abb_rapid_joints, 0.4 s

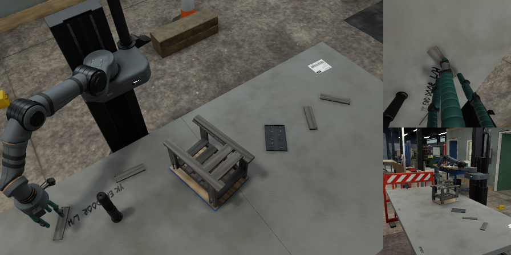R joints 31 28 63 77 -12 47 -48, 432 -461 72, 0 0 -100, -39 -92 0, 59. Torso joints 805. Base. Camera 1176 -146 1242, -54 26 -80, 53 84 -8
MoveAbsJ [30.5,27.8,62.9,76.9,-12.1,46.9,-47.9], vmax, fine, tool0;
g_MoveTo 58.8;
Set_torso [805.3];
Set_base [0.0,0.0,0.0];

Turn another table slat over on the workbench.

MoveAbsJ [32.1,26.7,60.8,86.0,-9.8,38.5,-73.6], vmax, fine, tool0;
g_MoveTo 58.4;
Set_base [0.0,0.2,0.0];
